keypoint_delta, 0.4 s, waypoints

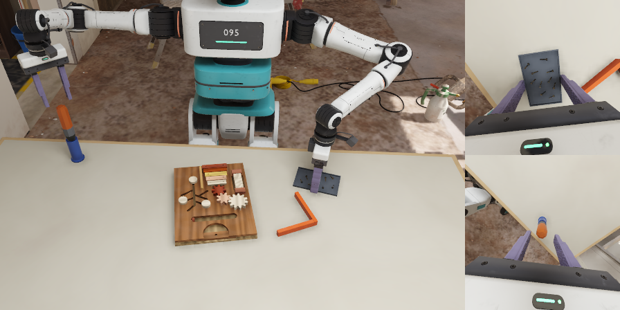R -561 716 1093, 0 100 1, -81 1 -59, 62. L 289 960 978, 0 100 0, -31 0 -95, 96. Base. Camera 975, 0 66 75, 100 0 0

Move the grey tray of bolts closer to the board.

R500500500 L500502501495499487502501509 B500500500
